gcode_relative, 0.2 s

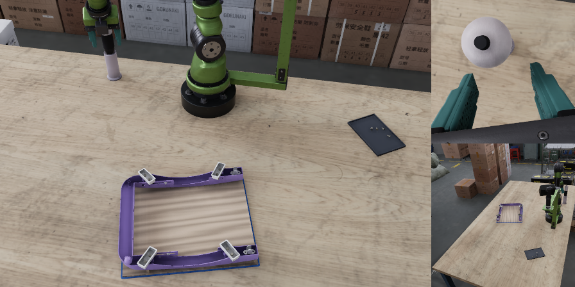R -22 -314 167, -28 -10 -96, -33 94 0, 62. Camera 1114 230 961, -69 -13 -71, -18 98 0

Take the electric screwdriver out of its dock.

G91 G1 X-11.7 Y-4.5 Z2.3
